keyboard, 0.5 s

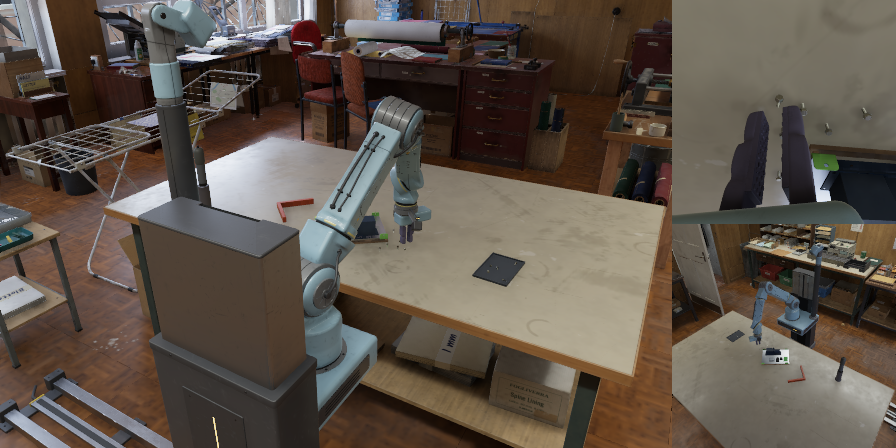R 187 742 1400, 0 100 -1, -90 0 -43, 12. Base. Camera 1543, -1 44 90, 100 2 0

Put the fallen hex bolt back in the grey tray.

> a1 f25 s1 e1
